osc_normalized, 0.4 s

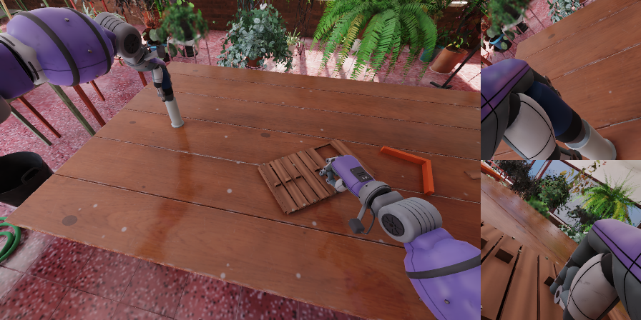R 550 -147 27, 48 27 -84, 73 42 54, 0, tips 21 44 81, 17 47 124, 7 44 75, -10 40 66. L 691 390 136, 0 -4 -100, -96 -26 1, 51, tips 15 -14 124, 21 -80 125, 4 -79 125, -12 -80 122. Base. Head 13 50. Camera 181 17 475, 63 14 -77, 22 -97 0

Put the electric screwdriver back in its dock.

[0.000, 0.000, 0.000, 0.000, 0.000, 0.000, 1.00, 0.000, 0.000, 0.000, 0.000, 0.000, 0.000, 0.000, 0.000, 0.000, 0.000, 0.000, 0.000, 0.000, 0.000, 0.027, 0.000, 0.000, 0.000, -0.19, -0.003, 0.012, 0.001, 0.000, -0.011, 0.000, -0.001, -0.012, 0.000, 0.000, -0.011, 0.000, 0.000, 0.000, 0.000, 0.000, 0.000]
